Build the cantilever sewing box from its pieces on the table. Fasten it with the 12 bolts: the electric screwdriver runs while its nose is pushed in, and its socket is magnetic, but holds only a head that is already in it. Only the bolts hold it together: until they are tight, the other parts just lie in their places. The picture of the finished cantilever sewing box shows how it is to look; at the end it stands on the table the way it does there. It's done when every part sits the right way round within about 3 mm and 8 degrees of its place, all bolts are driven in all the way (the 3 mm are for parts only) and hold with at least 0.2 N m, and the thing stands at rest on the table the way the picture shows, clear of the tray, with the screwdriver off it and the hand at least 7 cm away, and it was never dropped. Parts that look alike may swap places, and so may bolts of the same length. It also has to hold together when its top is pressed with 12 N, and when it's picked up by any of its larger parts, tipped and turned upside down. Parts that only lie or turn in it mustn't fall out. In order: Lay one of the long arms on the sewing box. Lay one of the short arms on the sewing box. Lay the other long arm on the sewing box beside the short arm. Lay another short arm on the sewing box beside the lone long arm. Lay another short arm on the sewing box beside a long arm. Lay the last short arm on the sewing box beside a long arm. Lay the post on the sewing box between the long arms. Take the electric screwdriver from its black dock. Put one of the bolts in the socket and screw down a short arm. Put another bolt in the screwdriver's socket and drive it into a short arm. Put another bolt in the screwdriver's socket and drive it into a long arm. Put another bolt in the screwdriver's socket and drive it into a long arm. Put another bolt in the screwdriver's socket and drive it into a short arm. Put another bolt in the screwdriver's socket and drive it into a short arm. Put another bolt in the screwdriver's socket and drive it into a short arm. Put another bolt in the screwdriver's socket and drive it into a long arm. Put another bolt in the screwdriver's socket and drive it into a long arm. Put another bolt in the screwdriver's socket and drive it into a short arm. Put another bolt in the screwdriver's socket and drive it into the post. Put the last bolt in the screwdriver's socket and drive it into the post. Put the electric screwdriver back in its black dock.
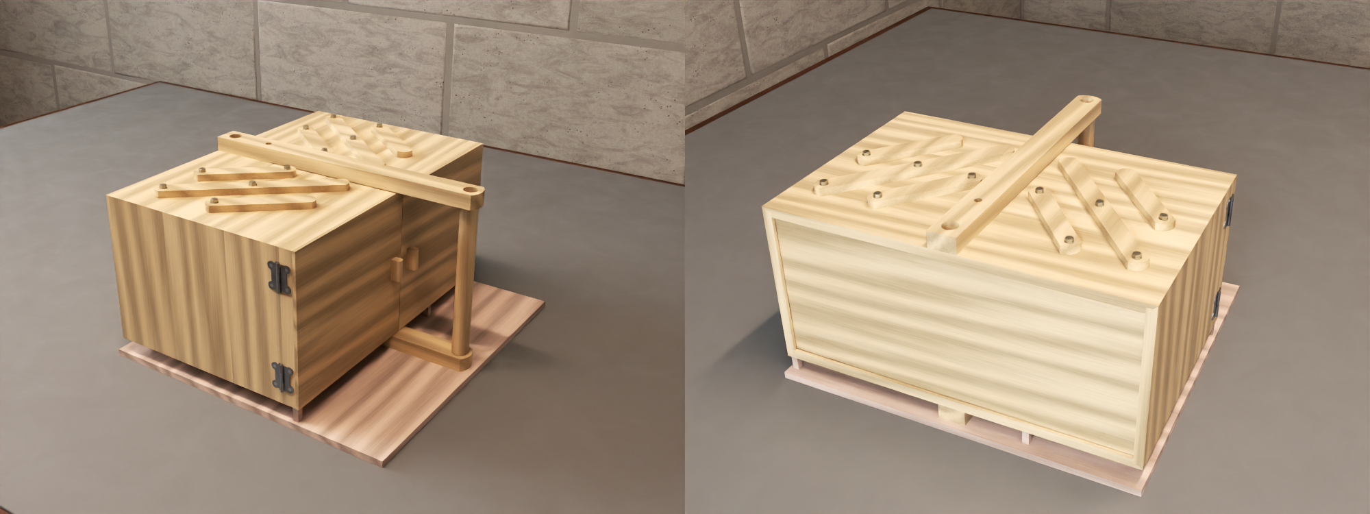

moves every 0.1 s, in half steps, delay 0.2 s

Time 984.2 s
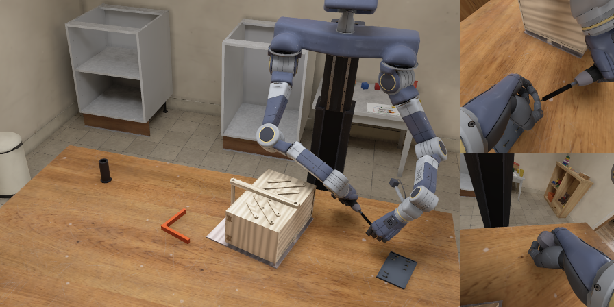C532 R609794627486596526581496559000t535564603i520538568m505537567r491533563l478531561e542733646 L636791582503587550587474542000t518461606i520448608m507456564r490458557l478459552e690739635

hold
hold
Li500503499
Lt501496497
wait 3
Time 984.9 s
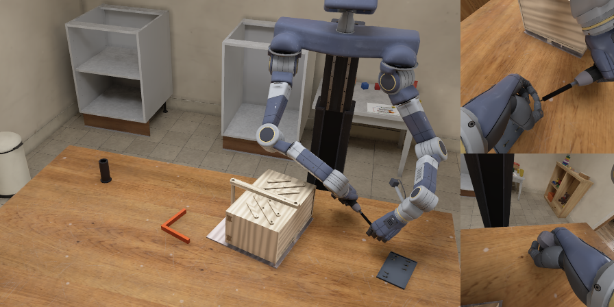C532 R609794627486596526581496559000t535564603i520538568m505537567r491533563l478531561e542733646 L636791582503587550587473542000t518461606i519448608m507456564r490458557l478459552e690739635

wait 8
Rl499510486
hold
hold
hold
hold
hold
Ri501507491r498510490
hold
hold
hold
Rl500510485
hold
Rr499510490
Ri501507492
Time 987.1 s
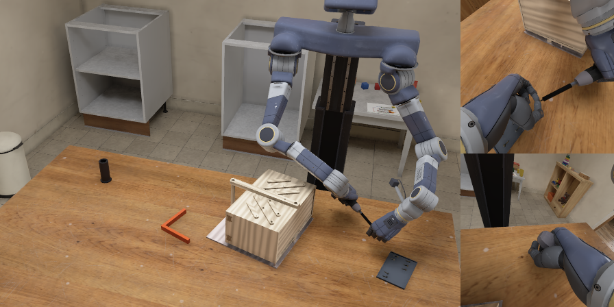C532 R609794627486596526581496559000t535564603i520538567m505537567r491533563l478531561e542733646 L636791582503587550587474542000t518461606i519448608m507456564r490458557l478459552e690739635

hold
hold
hold
hold
hold
hold
Rr499510490
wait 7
Lt500496497
hold
hold
Ri500507492 L499496503t500496498
L499498503t500498500i501504497
Rr500510490
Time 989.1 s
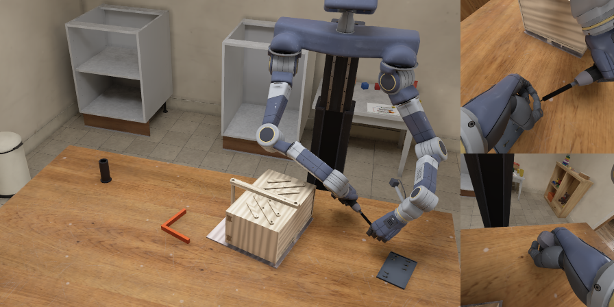C532 R609794627486596526581496559000t535564603i520538567m505537567r491533563l478531561e542733646 L636791582503587550587474542000t518459604i519448608m507456564r490458557l478459552e690739635

hold
L498496504
hold
Ri501507492 L499500503
